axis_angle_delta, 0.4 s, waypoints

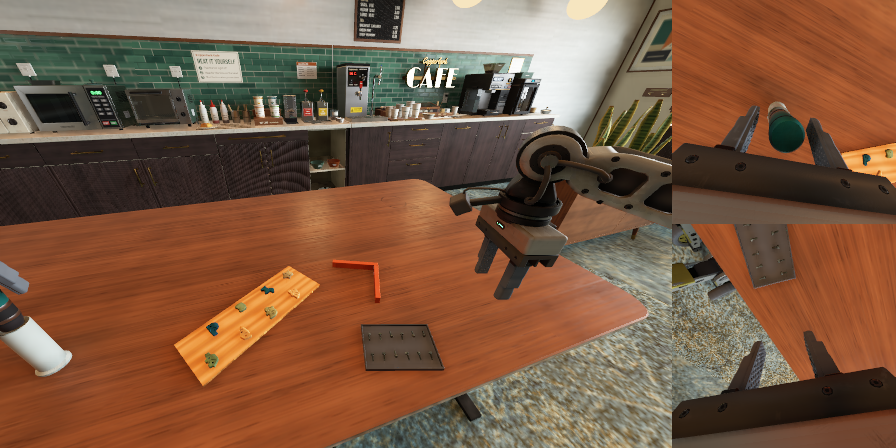R 371 -330 181, 0 0 -100, 98 -17 0, 49. L 479 471 185, 32 12 -94, 35 -94 0, 60. Base. Head -10 31. Camera 129 -16 462, 85 -15 -51, -18 -98 0

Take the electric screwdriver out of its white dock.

left position: 0.0 0.1 -1.9; rotation: -0.71 -0.70 -0.02 0.1
base: 0.0 0.0 0.0
